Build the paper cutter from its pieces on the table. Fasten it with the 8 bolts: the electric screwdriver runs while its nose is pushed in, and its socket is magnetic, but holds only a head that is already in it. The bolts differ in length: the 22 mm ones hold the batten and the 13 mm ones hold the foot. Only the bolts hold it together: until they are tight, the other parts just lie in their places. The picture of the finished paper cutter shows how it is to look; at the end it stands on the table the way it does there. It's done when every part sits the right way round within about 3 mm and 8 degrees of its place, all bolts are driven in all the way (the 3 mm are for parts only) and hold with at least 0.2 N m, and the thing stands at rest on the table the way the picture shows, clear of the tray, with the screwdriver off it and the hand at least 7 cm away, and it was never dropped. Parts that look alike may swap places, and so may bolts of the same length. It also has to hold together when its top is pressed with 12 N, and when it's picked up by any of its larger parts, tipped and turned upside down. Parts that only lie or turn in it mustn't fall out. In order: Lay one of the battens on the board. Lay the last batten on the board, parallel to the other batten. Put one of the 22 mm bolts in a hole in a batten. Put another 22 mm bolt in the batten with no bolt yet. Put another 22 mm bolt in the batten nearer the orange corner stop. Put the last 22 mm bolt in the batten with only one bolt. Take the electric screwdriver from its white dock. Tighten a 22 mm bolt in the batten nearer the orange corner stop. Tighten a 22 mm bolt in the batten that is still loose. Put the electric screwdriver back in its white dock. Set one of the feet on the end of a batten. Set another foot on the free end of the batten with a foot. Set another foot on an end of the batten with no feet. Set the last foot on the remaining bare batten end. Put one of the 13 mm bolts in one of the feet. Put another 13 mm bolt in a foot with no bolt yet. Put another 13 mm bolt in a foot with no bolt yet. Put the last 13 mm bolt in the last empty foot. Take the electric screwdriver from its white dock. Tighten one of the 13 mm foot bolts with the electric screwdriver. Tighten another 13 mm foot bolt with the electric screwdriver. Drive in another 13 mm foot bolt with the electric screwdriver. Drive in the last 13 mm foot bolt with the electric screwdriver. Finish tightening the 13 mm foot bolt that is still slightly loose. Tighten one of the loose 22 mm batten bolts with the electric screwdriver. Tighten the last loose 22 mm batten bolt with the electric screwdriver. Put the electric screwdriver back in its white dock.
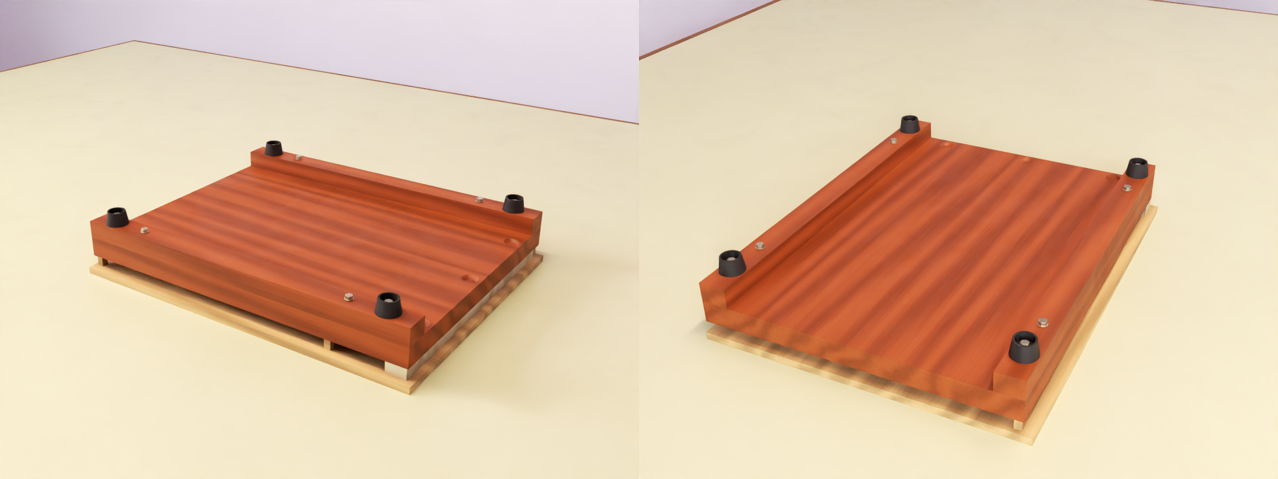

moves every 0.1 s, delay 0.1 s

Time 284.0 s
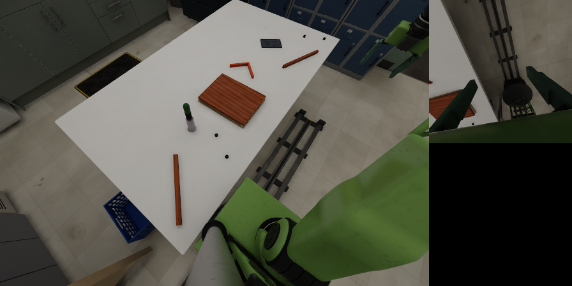C565 R665609383500600500576500435104e609483303 E540565

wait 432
R500501500e502495503
hold
Re503492505
Re504491505
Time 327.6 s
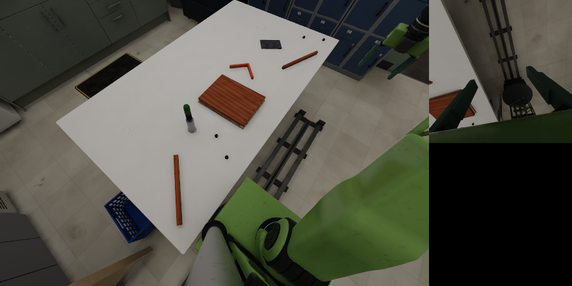C565 R665612383500600500576500435104e610484305 E540565

Re504490506
Re504491506
Re504490506
Re505489507
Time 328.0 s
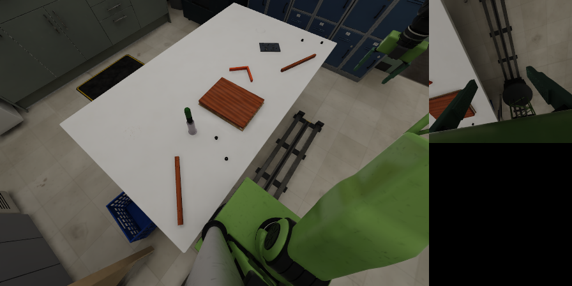C565 R665619383500600499576500435104e612486307 E540565

Re505488508
Re506488508
Re506488509
R500501500e506487509
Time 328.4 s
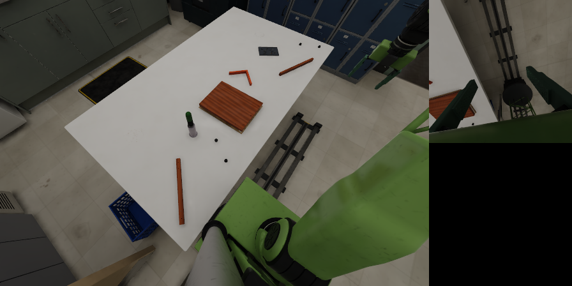C565 R665626383500600500576500435104e614488311 E540565

Re506487510
Re507487510
Re507487510
Re507487510
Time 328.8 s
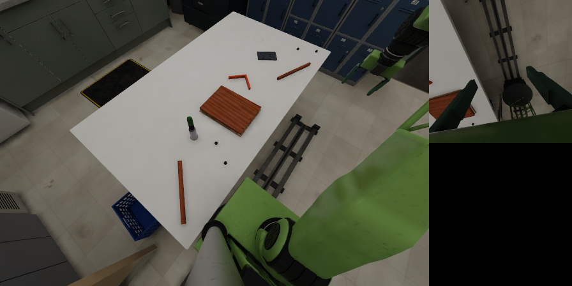C565 R665636383500600499576500435104e617492315 E540565

Re507487510
Re507488510
R500500500e507488510
Re507489510
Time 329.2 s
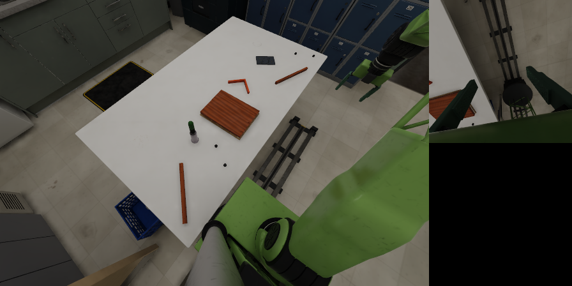C565 R665647383500600500576500435104e620498320 E540565

Re507490510
Re506490509
Re506491508
Re506492508
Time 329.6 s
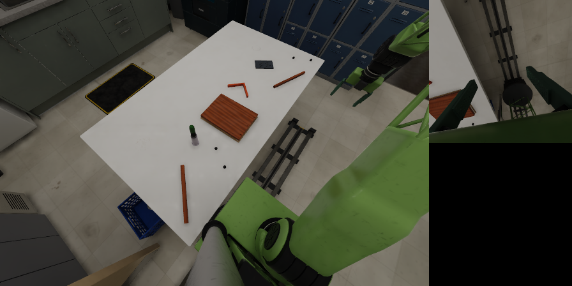C565 R665655383500600500576500435104e623501324 E540565

Re505492508
R500499500e505492507
hold
Re504495505
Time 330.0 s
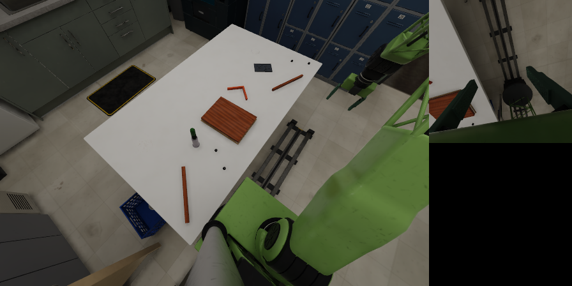C565 R665662383500600500576500435104e625506327 E540565

hold
Re503494505
hold
hold
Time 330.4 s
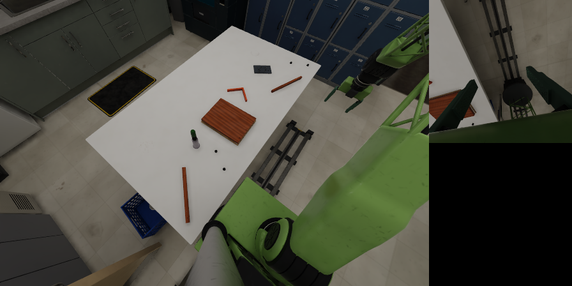C565 R665666383500600500576500435104e627508329 E540565

hold
R500498500
hold
hold
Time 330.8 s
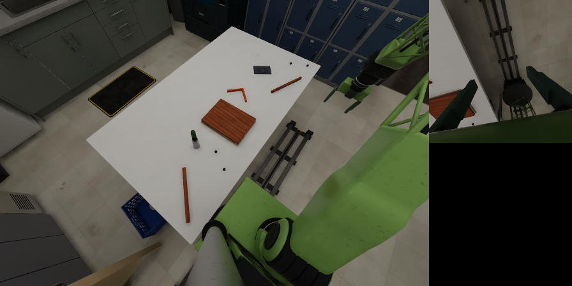C565 R665666383500600500576500435104e627508329 E540565

hold
R500500500
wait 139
B501500505
B505500517
B510500532
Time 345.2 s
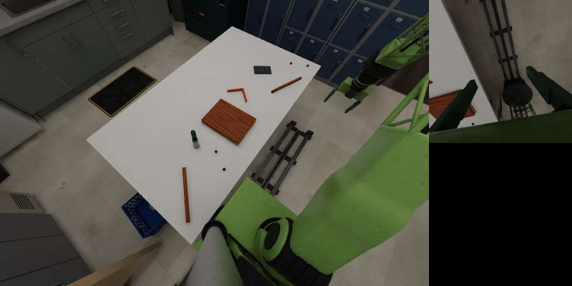C564 R665666383500600500576500435104e627508329 E540565

B514500547
B518500558
B520499565
B520497568
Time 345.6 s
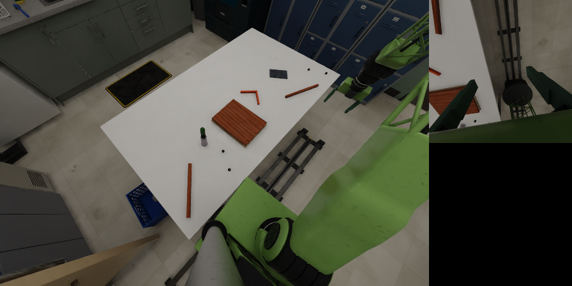C565 R665666383500600500576500435104e627508329 E540565

B519496566
B517497560
B515497550
B510496536
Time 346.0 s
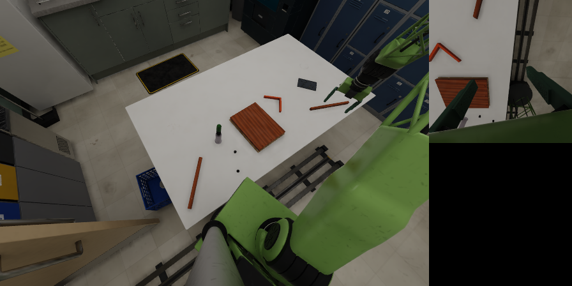C565 R665666383500600499576500435104e627508328 E540565

B506497521
hold
hold
hold
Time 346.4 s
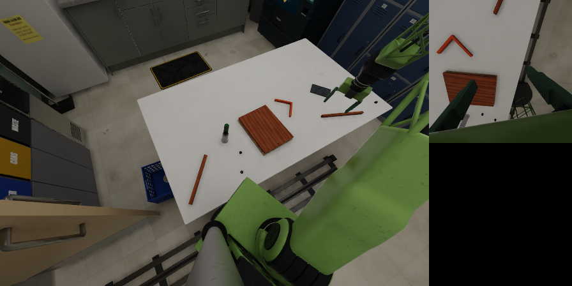C565 R665666383500600499576500435104e627508328 E540565

hold
hold
hold
hold
hold
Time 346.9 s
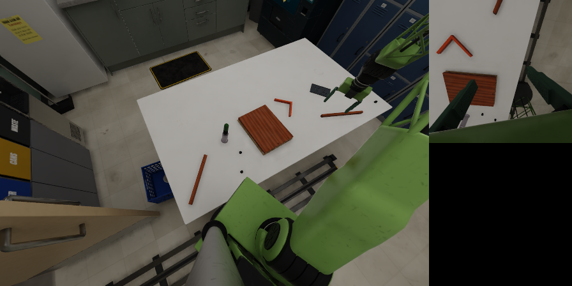C565 R665666383500600500576500435104e627508329 E540565

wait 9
E496499
E479495
E450487
E416479
E387472
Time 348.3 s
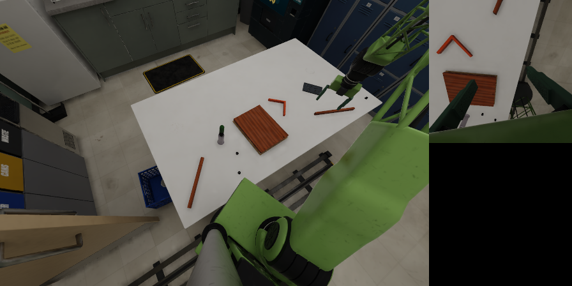C562 R636667409500600500587500450104e608509349 E530562

E368467
E362466
E370468
E391473
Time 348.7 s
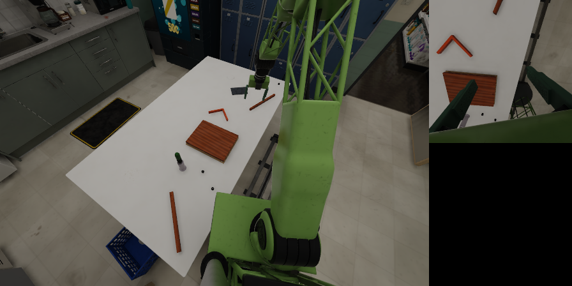C554 R517669453500600500600500506104e527511387 E496554

E423480
hold
hold
hold
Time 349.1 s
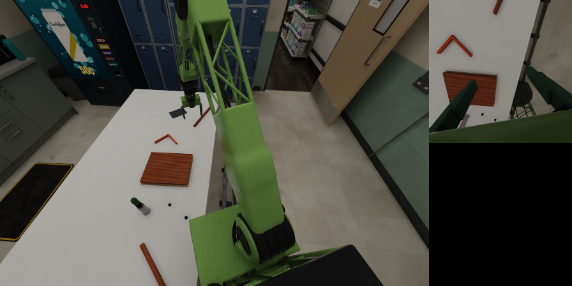C550 R459670449500600500595500532104e486512388 E481550

hold
hold
hold
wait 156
R501501504501497499500
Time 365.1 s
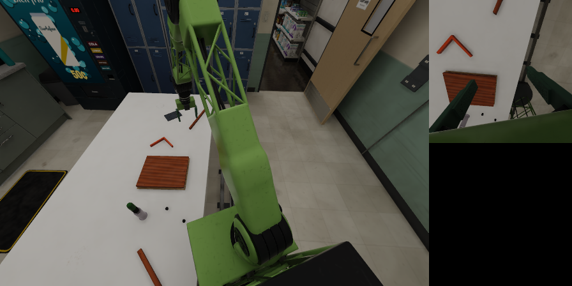C550 R458670449500600500594500533104e485512388 E481550

R503503511502491497500
R506508521503483494500
R509513534505473491500
R512516544505466488500
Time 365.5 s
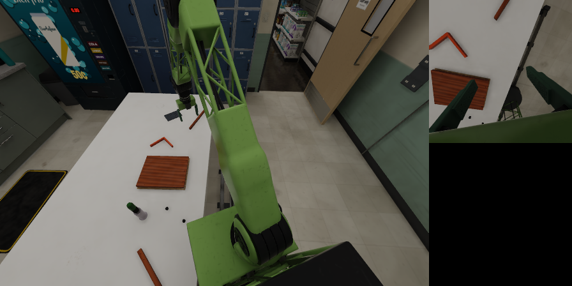C550 R461674460510599507578488561104e483517392 E481550

R514517547505463485500
R513519547505462484500
R510520545504463484500
R508522546503464484460
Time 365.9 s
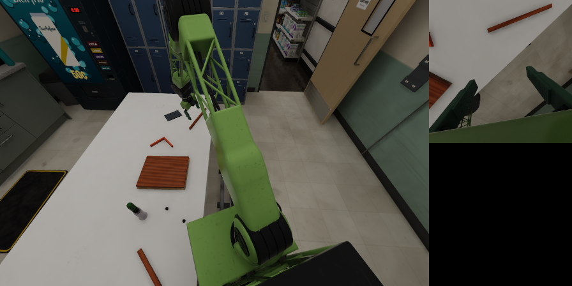C550 R466682478523595520535472590104e480529402 E481550

R508525546503465483460
R508528546503467483460
R509529546502468483460
R510529545501468482469
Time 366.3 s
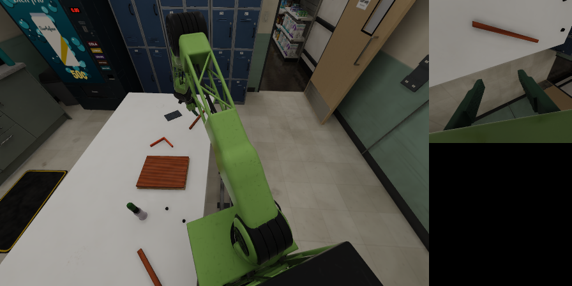C550 R470696501533586538472470591047e477545412 E481550

R509530542501469482500
R506530539501471483500
R504530539501472483500
R504532538501473483500
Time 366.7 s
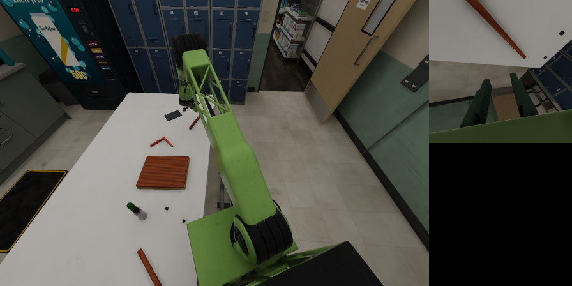C550 R473707517534579551433482572038e477563422 E481550

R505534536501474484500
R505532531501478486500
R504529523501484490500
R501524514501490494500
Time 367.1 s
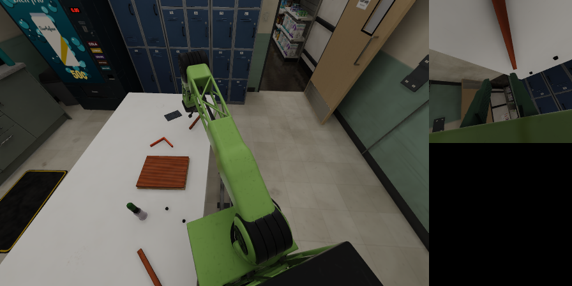C550 R475723531531572563411499545038e479580430 E481550

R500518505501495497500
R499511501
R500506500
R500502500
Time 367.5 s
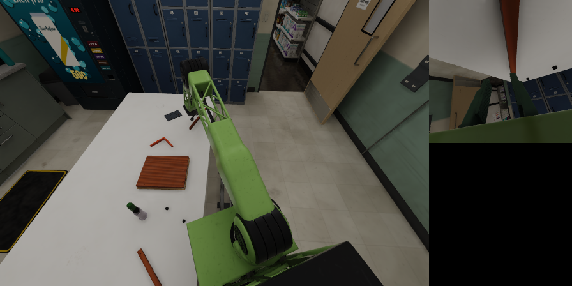C550 R475727531531570564410501543038e478586431 E481550

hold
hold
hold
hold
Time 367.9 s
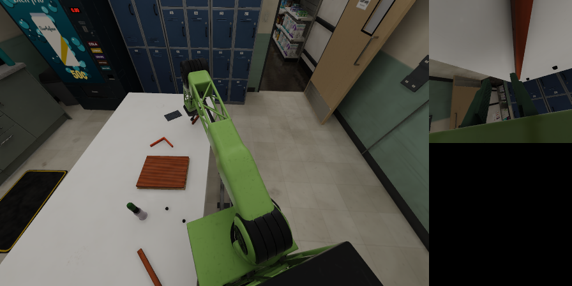C550 R475727531530570564410500543038e478586431 E481550

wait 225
R500501500
R497502501
R492502502500499500500
R485504504500498500500
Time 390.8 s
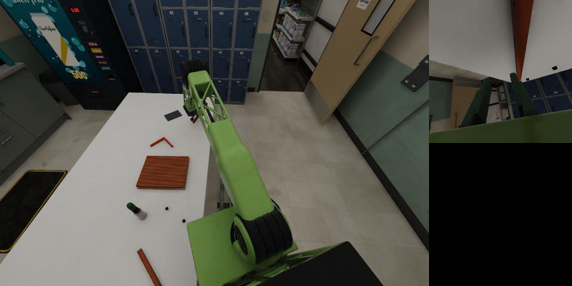C550 R474728532530570564409500542038e477587431 E481550

R480508507500498500500
R479511507500498500500
R481512506500498500500
R486512505501498500500
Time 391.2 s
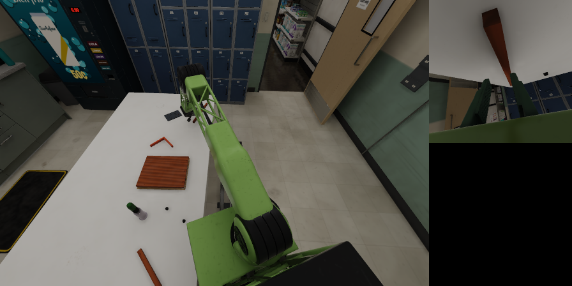C550 R465732535528571565408500539038e473593431 E481550

R492516503
R497515501
R500512500
R500508500
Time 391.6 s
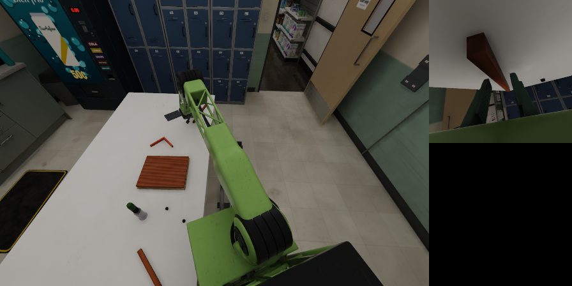C550 R463739536528570566408500539038e471599432 E481550

R500505501
R500502500
hold
hold
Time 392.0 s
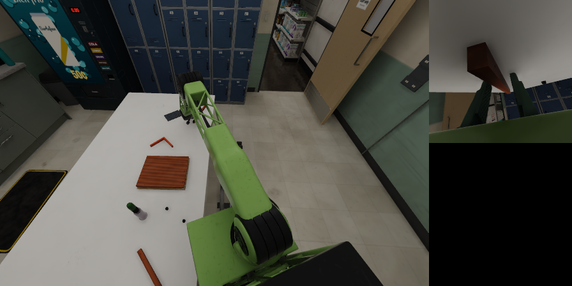C550 R463740536528570566408500538038e471601432 E481550

R500499500500500500462
hold
hold
hold
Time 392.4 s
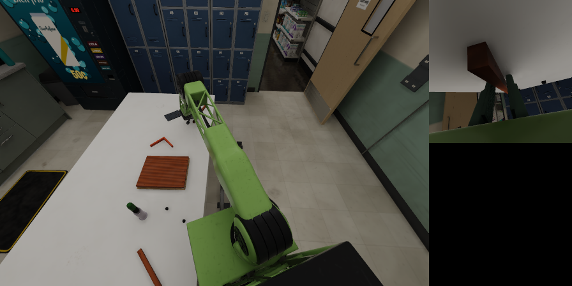C550 R463739536528570566408500538015e471600432 E481550

hold
hold
hold
hold
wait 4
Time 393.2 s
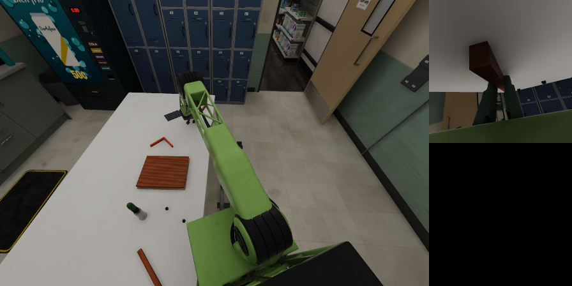C550 R463740536527570566408500538015e471600432 E481550

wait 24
R500500501500500500500
hold
hold
hold
hold
hold
hold
hold
hold
hold
hold
hold
hold
hold
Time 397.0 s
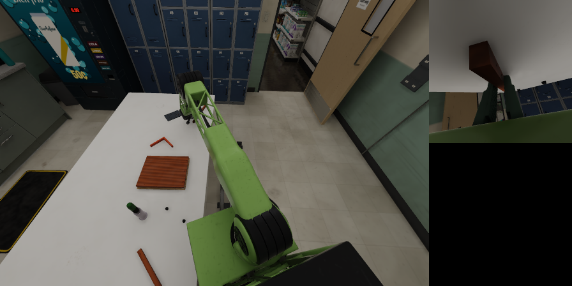C550 R463740536527570565408500538015e471601432 E481550

R500499500
R500496500
R500488498500501500500
R500479495499503501500
R499474490496507503500
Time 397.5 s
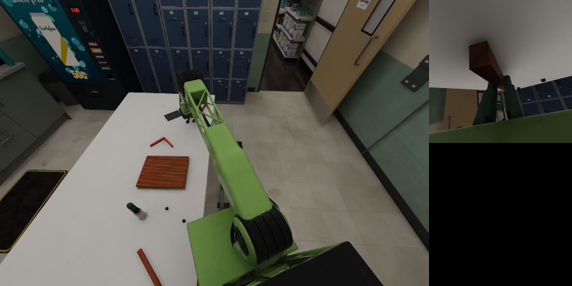C550 R463734535528571565408500540015e471596431 E481550

R498474485494512504500
R497477482492515505500
R496480482491515507500
R496482481490514508500
